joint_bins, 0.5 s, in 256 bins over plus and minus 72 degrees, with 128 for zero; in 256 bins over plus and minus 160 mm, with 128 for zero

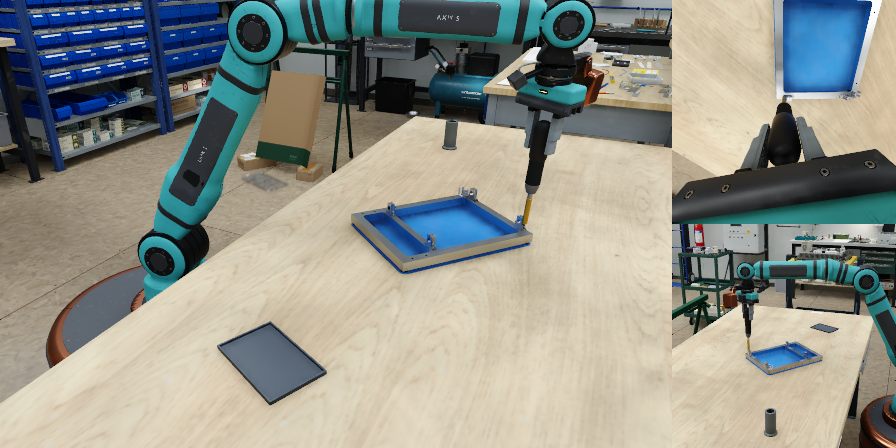R joints -5 23 68 4 89 -51, 880 89 217, -1 6 -100, -82 56 5, 35. Base. Camera 826 -944 518, -30 85 -44, 94 33 0

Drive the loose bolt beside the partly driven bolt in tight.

128 128 129 128 127 128 0 128 128 128
